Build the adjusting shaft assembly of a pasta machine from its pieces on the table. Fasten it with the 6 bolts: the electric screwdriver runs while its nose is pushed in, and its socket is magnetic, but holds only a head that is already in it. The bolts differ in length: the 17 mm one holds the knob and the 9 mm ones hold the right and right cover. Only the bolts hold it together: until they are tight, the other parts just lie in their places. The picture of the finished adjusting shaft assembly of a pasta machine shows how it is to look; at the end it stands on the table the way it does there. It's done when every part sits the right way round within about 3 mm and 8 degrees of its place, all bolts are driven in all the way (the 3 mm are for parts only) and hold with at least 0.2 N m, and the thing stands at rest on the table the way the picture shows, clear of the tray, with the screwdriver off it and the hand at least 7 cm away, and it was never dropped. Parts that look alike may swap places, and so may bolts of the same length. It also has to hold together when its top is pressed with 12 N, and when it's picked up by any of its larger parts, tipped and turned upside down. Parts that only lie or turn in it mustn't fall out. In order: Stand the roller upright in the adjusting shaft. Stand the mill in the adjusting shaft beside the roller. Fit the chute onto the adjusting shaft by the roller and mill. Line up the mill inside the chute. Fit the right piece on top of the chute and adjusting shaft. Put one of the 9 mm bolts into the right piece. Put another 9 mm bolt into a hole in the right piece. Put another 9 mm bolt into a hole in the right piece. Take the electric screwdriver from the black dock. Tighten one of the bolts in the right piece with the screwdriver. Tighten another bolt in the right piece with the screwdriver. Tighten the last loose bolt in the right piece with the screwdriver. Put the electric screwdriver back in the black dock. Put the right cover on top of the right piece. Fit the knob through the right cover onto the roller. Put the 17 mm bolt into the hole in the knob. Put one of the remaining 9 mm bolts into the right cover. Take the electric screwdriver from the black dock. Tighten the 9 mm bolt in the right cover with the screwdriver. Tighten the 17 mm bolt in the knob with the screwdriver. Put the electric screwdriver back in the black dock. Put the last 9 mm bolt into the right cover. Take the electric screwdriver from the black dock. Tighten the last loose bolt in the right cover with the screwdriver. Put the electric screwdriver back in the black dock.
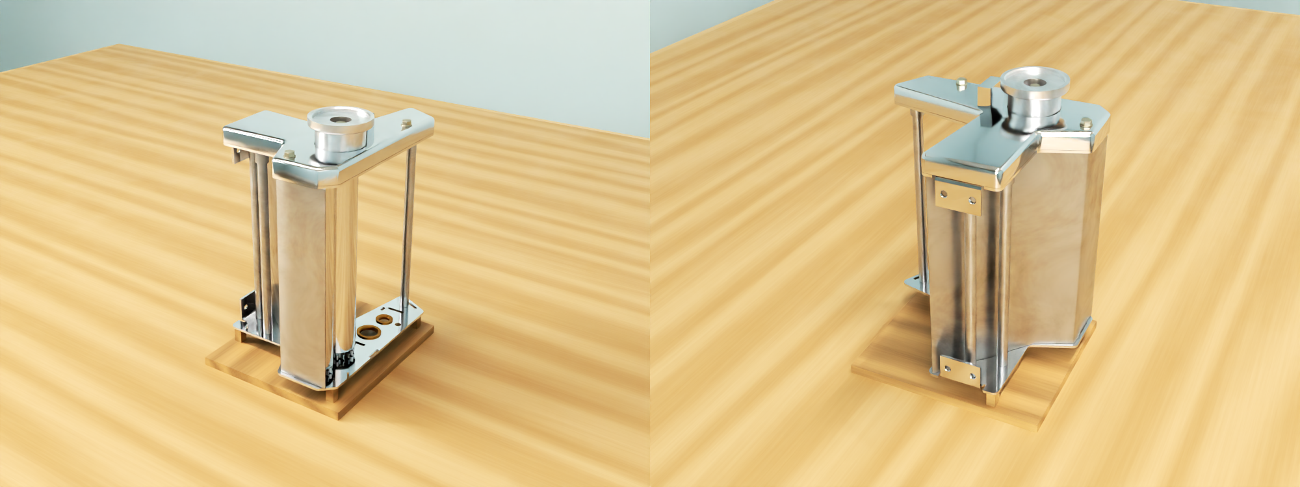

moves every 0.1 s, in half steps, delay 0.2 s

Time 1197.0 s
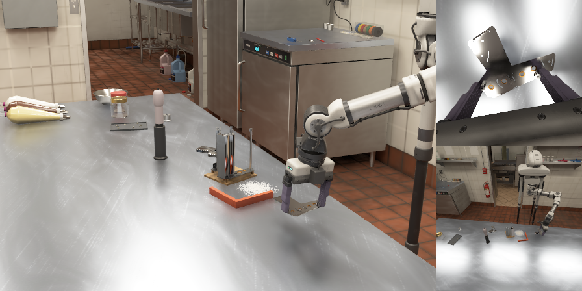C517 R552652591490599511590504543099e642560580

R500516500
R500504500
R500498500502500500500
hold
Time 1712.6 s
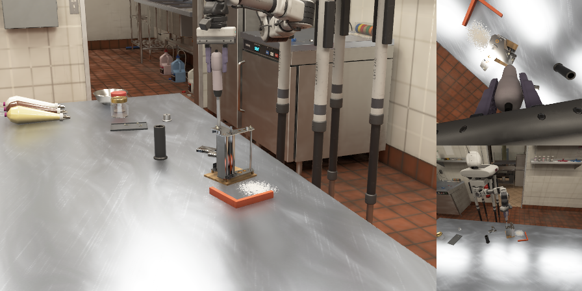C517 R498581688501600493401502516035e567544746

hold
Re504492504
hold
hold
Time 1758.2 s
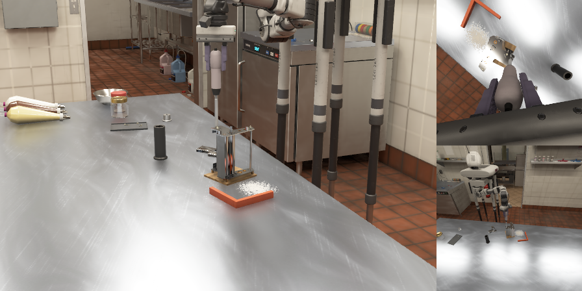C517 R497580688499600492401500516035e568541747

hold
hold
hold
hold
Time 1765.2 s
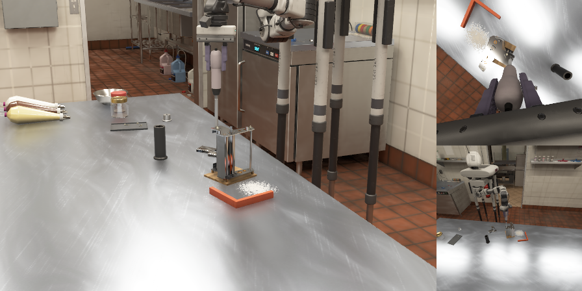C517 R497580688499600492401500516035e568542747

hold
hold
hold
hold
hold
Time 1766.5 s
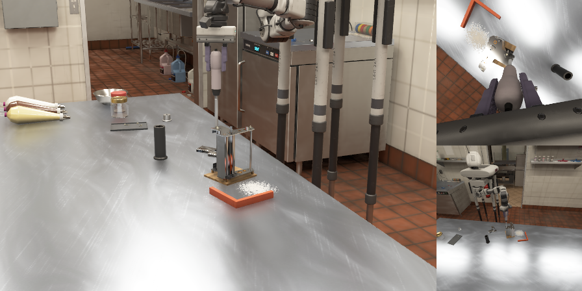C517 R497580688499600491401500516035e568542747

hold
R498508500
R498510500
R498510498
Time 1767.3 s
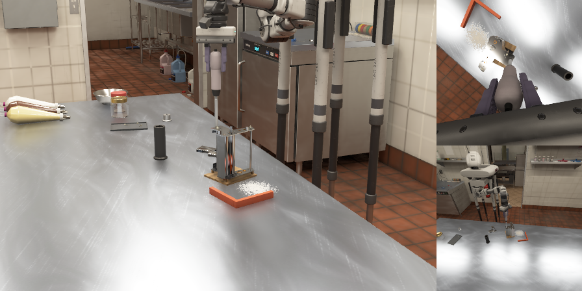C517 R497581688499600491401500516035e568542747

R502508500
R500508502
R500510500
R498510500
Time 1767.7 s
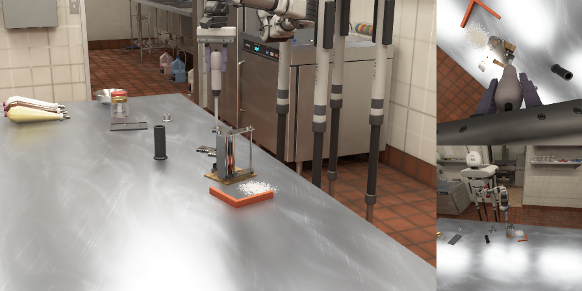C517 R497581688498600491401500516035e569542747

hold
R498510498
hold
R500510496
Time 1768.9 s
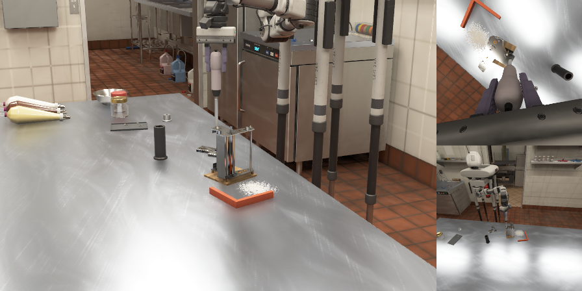C517 R497581688499600491401500516035e568542747

hold
hold
hold
hold
hold
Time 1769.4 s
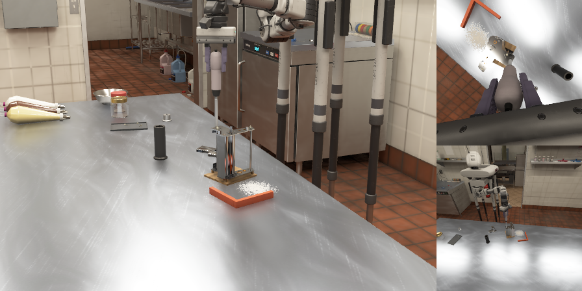C517 R497581688499600491401500516035e568542747

hold
hold
hold
hold
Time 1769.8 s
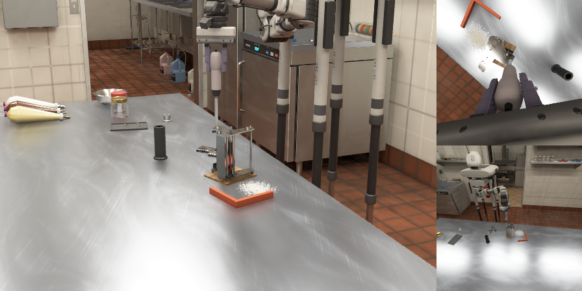C517 R497581688499600491401500516035e568542747

hold
hold
hold
hold
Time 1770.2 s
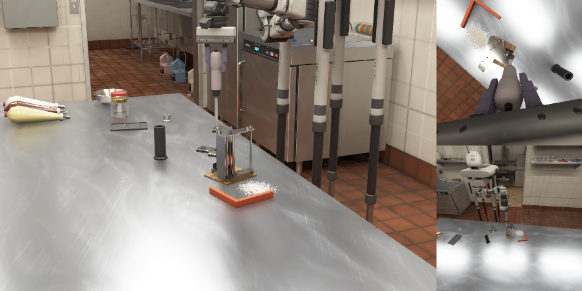C517 R497581688499600491401500516035e568542747

hold
hold
hold
Re502496502
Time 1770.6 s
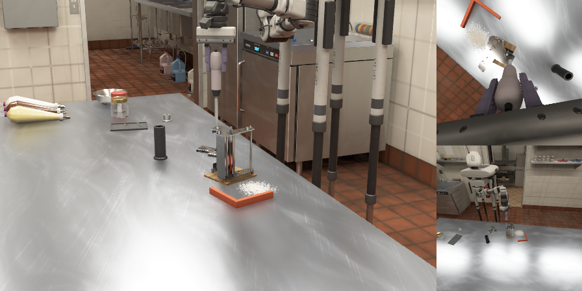C517 R497581688499600491401500516035e568542747

hold
hold
hold
hold
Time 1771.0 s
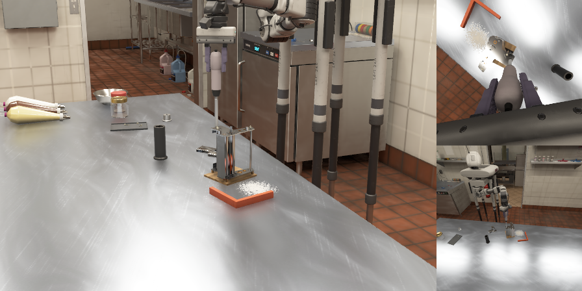C517 R497581688499600491401500516035e568541747

hold
hold
hold
R502510496
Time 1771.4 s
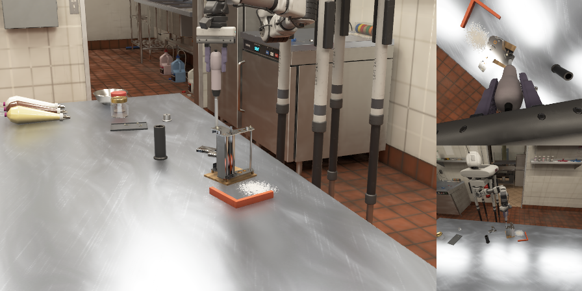C517 R497581688499600491401500516035e568541747

hold
R502510498
R502510500
R502510502
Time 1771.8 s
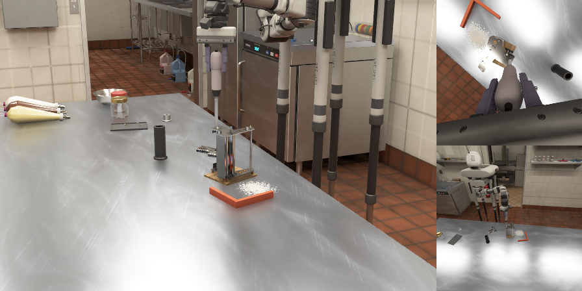C517 R497581688498600492401500516035e568541747

R500510502
hold
R498510500
hold
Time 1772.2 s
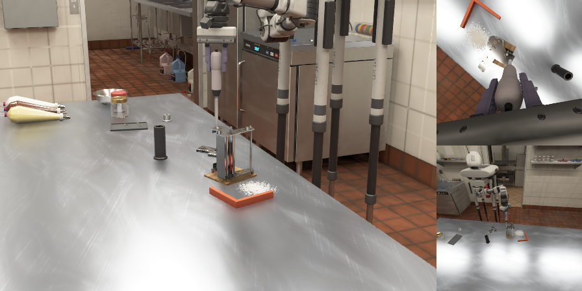C517 R497581689498600491401500516035e569541747

R498510500
R498510498
hold
R498508496
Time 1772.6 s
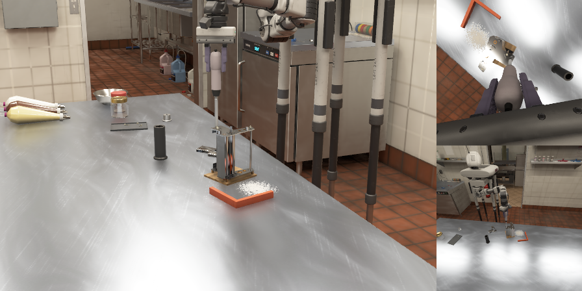C517 R497581689499600491401500516035e569541747

R498510496
R500510496
hold
R502510498
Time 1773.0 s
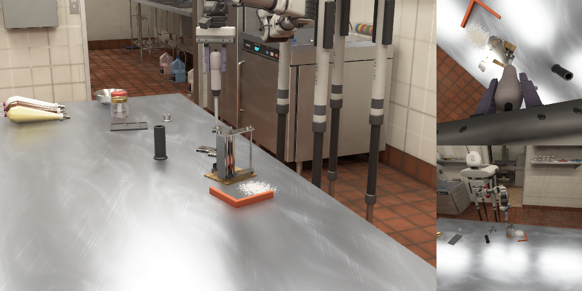C517 R497581688499600492401500516035e568541747

hold
R500510500
hold
hold
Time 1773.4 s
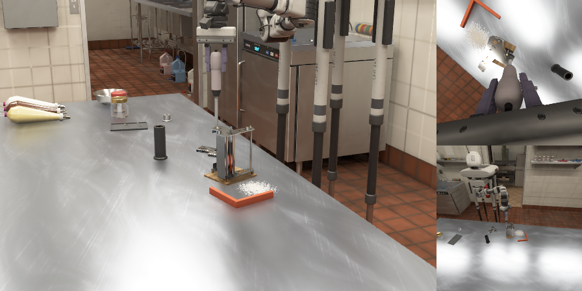C517 R497581688499600492401500516035e568541747

hold
hold
hold
hold
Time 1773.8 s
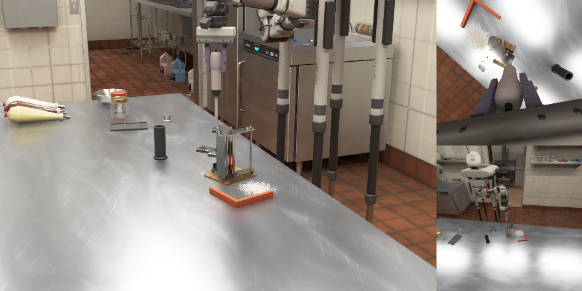C517 R497581688499600491401500516035e568541747

hold
hold
hold
R500510500
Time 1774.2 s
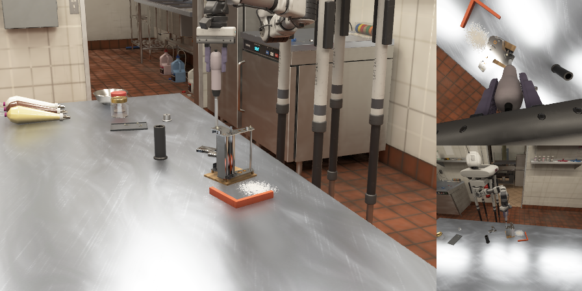C517 R497581688499600491401500516035e568541747

hold
R504510502
R502508502
R500510502
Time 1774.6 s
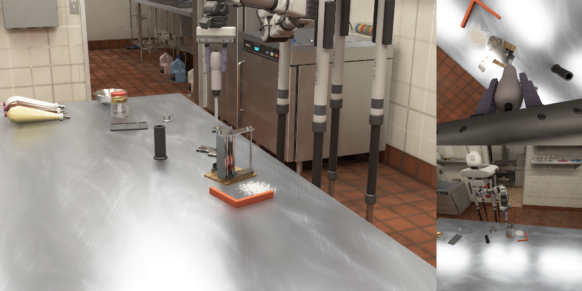C517 R497581688499600491401500516035e568541747

R496510500
R496510500
R496510498
hold
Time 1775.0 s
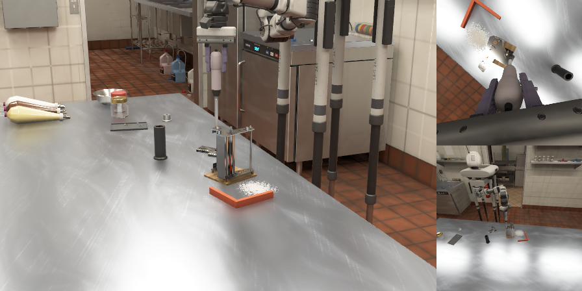C517 R497581689499600491401500516035e569541747

R498510496
R498510494
R500510494
R502510496
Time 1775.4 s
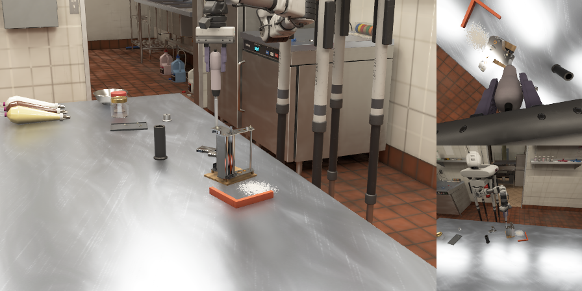C517 R497581688499600491401501516035e568541747

hold
R504510498
R504510500
hold
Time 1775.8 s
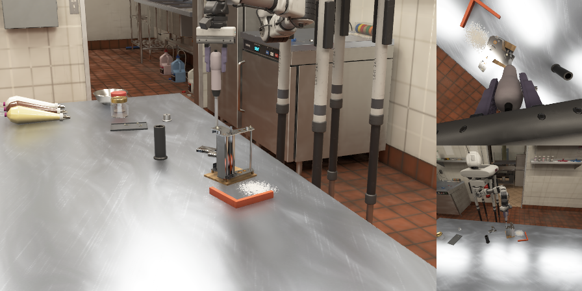C517 R497581688499600492401500516035e568541747

R502510502
R502510502
R500510500
R498510498
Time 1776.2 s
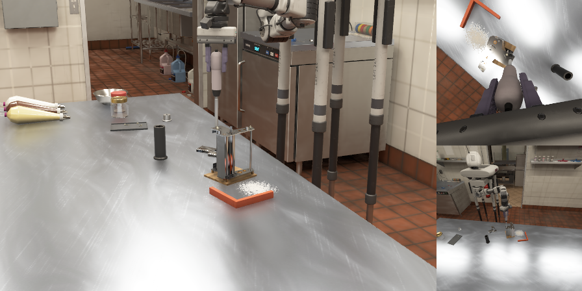C517 R498581688498600491401499516035e569541747

hold
hold
R500510498
hold
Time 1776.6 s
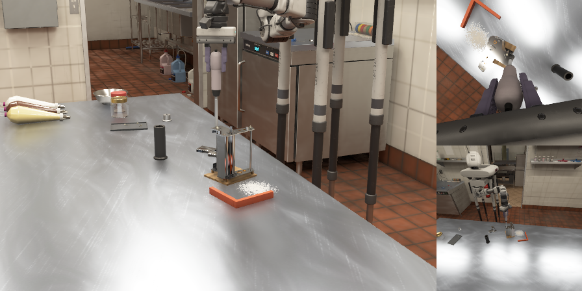C517 R497581688499600491401500516035e568541747

hold
hold
hold
hold
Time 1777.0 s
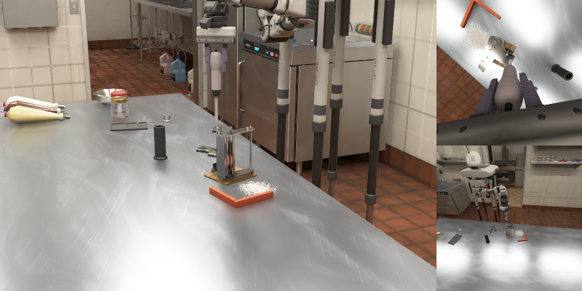C517 R497581688499600491401500516035e568541747

hold
hold
hold
R498510500
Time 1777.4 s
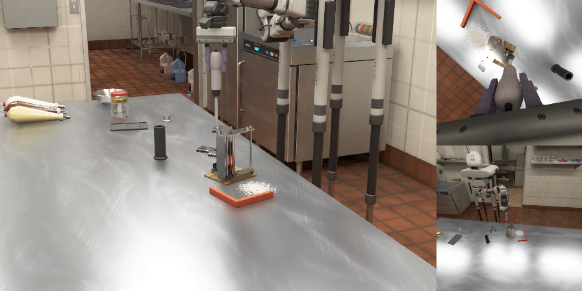C517 R497581688499600491401500516035e568541747

R496510500
hold
R498508496
R500510496
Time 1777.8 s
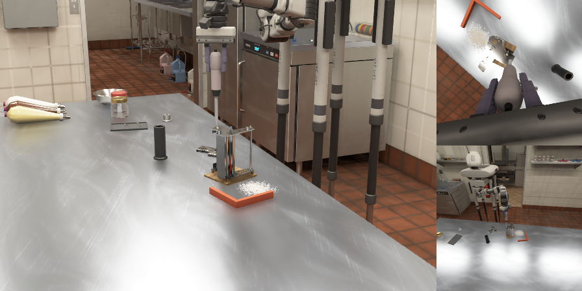C517 R497581688499600491401501516035e568541747

R500510496
R502510496
R502510498
hold
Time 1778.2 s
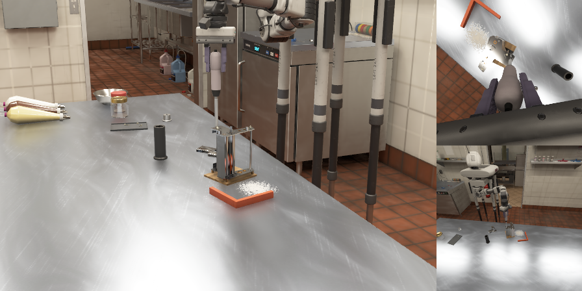C517 R497581688499600492401500516035e568541747

R502510500
R502510500
R502510502
hold
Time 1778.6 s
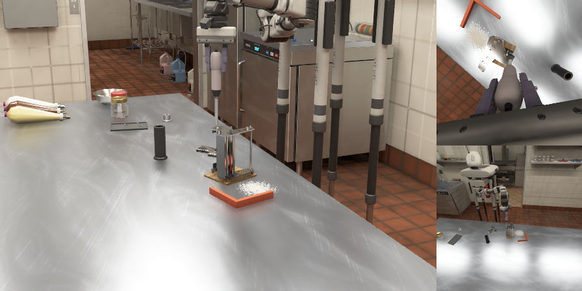C517 R497581688498600492401500516035e568541747

R500510502
R498510502
R498510500
R496510498
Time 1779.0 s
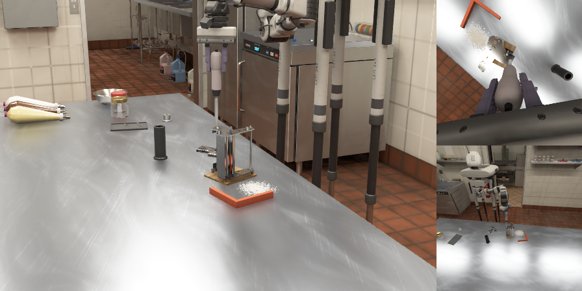C517 R497581689498600491401500516035e569541747

R498510498
R500510498
R502510498
hold
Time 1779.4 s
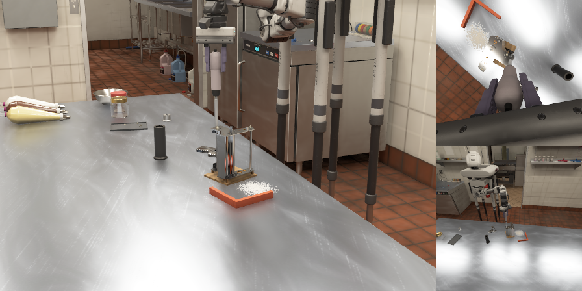C517 R497581688499600491401501516035e568541747

hold
hold
hold
hold
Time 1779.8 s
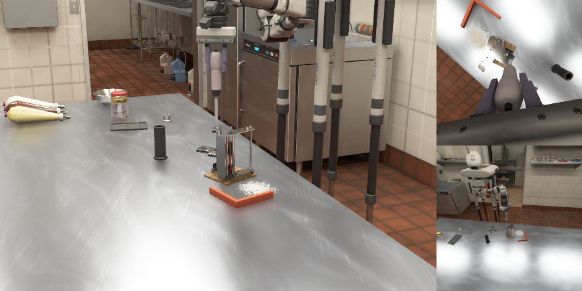C517 R497581688499600491401500516035e568541747

hold
hold
hold
hold
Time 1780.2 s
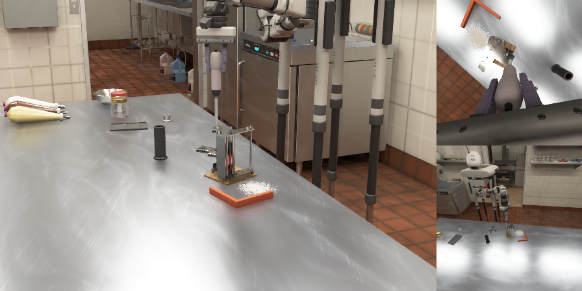C517 R497581688499600491401500516035e568541747

R500508496
R498510494
R500510494
hold
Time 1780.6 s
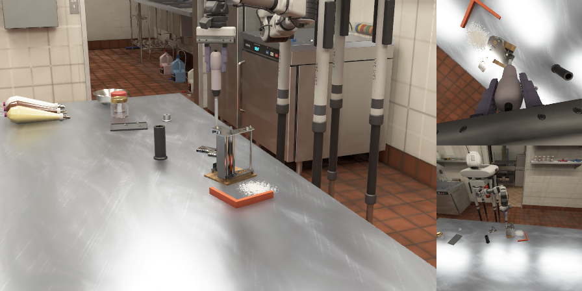C517 R497581688499600492401500516035e568541747

R504510498
R504510498
R504510500
R504510502
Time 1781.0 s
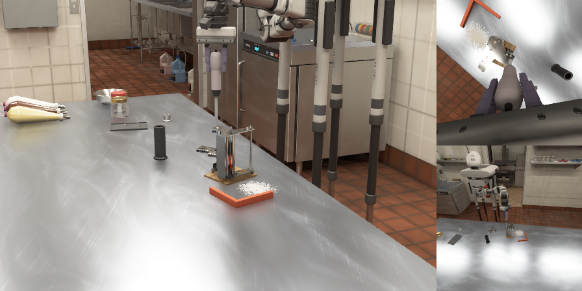C517 R497581688498600492401500516035e568541747

R502510504
hold
R498510502
R498510502
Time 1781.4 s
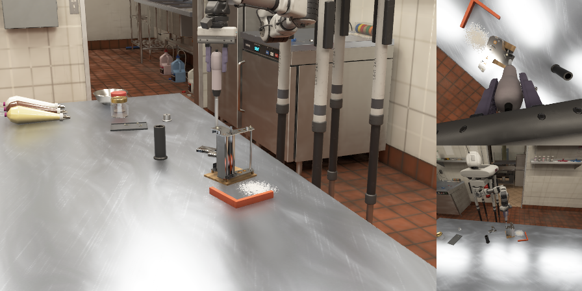C517 R498581688498600491401499516035e569541747

R496510502
R496510498
R496510496
R496510496
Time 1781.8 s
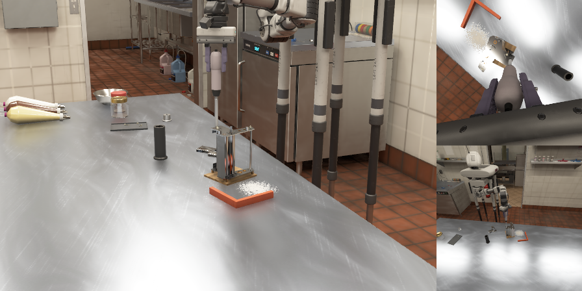C517 R497581689499600490401500516035e569541747

R498510496
R500510494
R502510496
R502510500
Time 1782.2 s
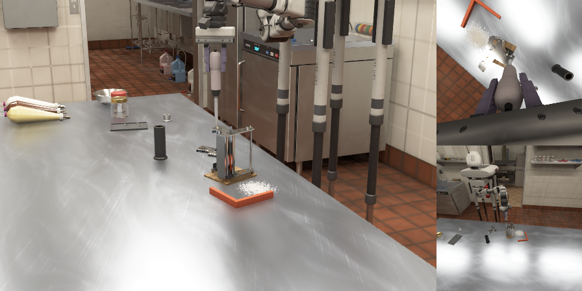C517 R497581688499600492401501516035e567541747

hold
R500508500
hold
hold
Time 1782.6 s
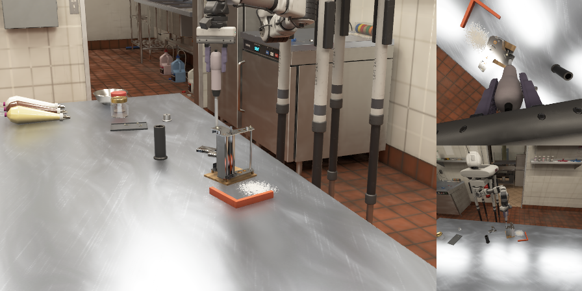C517 R497581688499600492401500516035e568541747

hold
hold
hold
hold
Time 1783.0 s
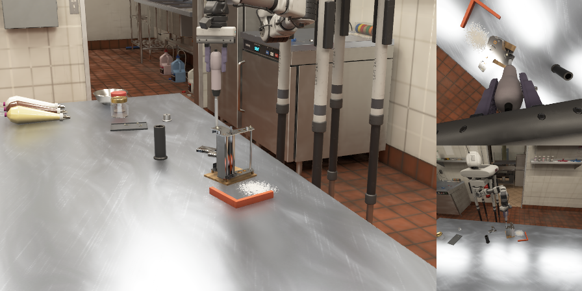C517 R497581688499600491401500516035e568541747

hold
hold
R502510498
R504510498
hold
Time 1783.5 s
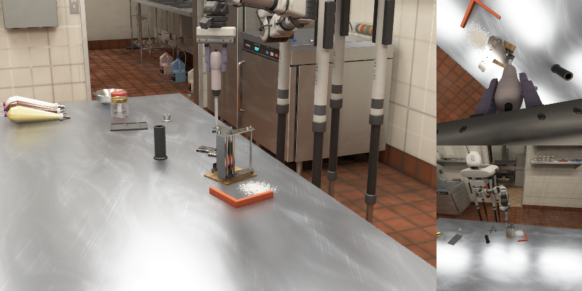C517 R497581688499600491401500516035e568541747

R502510500
R500510502
R500510502
R498510502
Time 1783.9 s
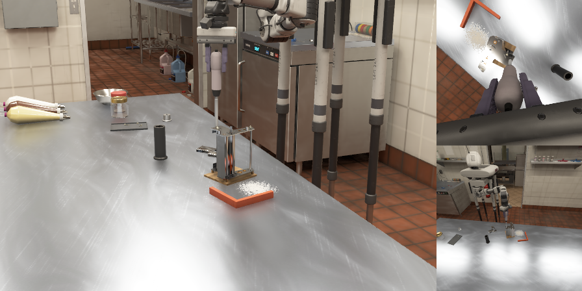C517 R497581688498600491401500516035e569541747

hold
R496510500
R496510498
R496510496
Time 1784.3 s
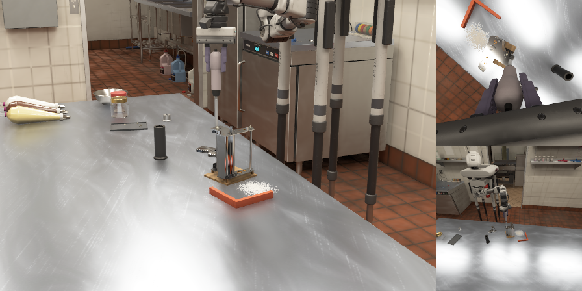C517 R497581689499600491401500516035e569541747

R498510496
R500510496
R500510496
R502508496
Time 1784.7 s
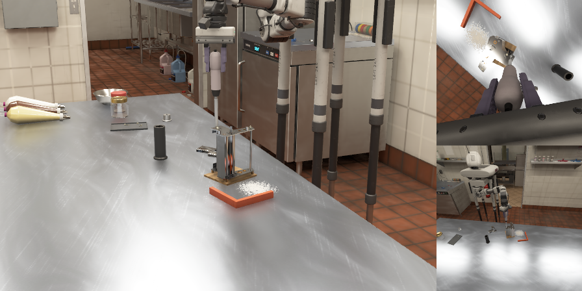C517 R497581688499600491401501516035e567541747

hold
R504510498
R504510500
R502510500
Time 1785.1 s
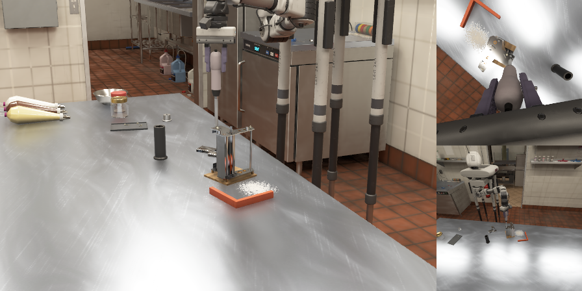C517 R497581688499600492401500516035e568541747

R498510500
hold
hold
hold
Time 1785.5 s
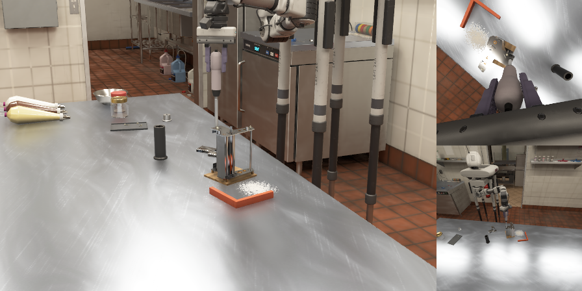C517 R497581688499600491401500516035e568541747

hold
hold
hold
hold
